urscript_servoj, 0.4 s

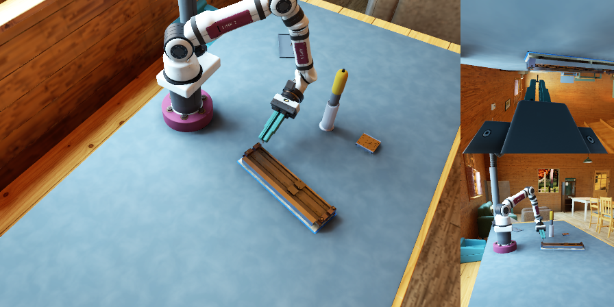R joints -37 61 103 -77 97 -39, 294 1 67, -5 -94 -34, 100 -7 4, 6. Camera 606 -670 946, -33 51 -80, 84 55 0
servoj([-0.6446, 1.0620, 1.8010, -1.3368, 1.6925, -0.6839])
rq_move(235)

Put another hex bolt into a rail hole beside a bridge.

servoj([-0.6193, 1.1307, 1.7977, -1.4108, 1.6818, -0.6656])
rq_move(255)
